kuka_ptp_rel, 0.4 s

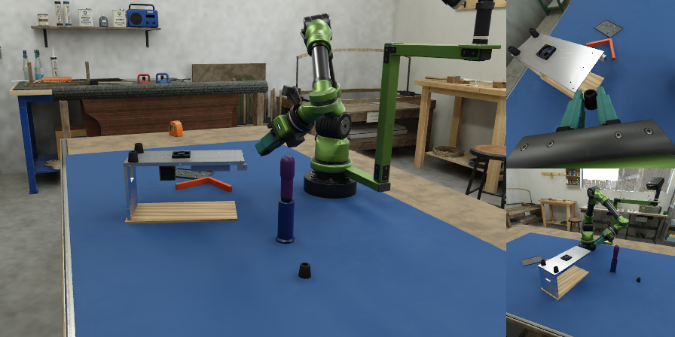R joints -25 20 34 110 -88 112 -69, 299 155 202, 35 -70 -62, -92 -39 -8, 24. Camera 768 1223 473, -36 -89 -27, -93 38 1

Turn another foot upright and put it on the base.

PTP_REL {A1 -0.15, A2 -0.68, A3 -7.21, A4 10.05, A5 -13.41, A6 1.31, A7 -0.67}
GRIP(15.1)
